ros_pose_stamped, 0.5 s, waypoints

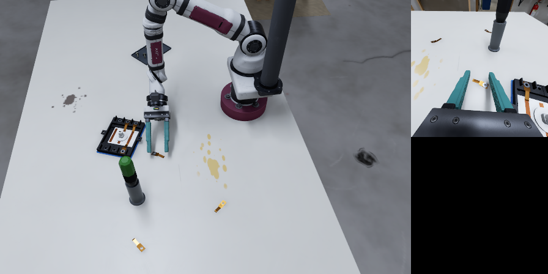R 327 187 796, 10 84 -53, 99 -14 -5, 44. Camera 275 837 1661, -10 -61 -78, -99 15 1
pose: {position: {x: 0.3268, y: 0.1870, z: 0.7959}, orientation: {x: -0.669, y: -0.564, z: -0.353, w: 0.333}}
gripper: {position: 0.0440}

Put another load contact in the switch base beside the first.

pose: {position: {x: 0.3249, y: 0.1876, z: 0.7993}, orientation: {x: -0.524, y: -0.790, z: -0.192, w: 0.252}}
gripper: {position: 0.0360}
